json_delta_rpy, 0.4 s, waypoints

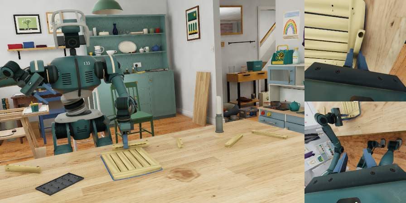R 374 -171 294, 0 71 -71, 0 -71 -71, 48. L 528 140 32, -1 -3 -100, -99 15 1, 13. Base. Camera 1765 -183 447, -92 36 -16, 37 92 -8

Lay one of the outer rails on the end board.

{"right": {"position": {"x": 0.7, "y": 0.0, "z": 0.0}, "rotation": {"roll": 0.1, "pitch": 0.0, "yaw": 0.0}}, "left": {"position": {"x": -0.9, "y": -0.3, "z": -3.0}, "rotation": {"roll": 0.5, "pitch": 0.1, "yaw": 0.0}, "grip": 0.25}, "base": {"forward": 0.0, "left": -0.1, "turn_left": 0.0}}
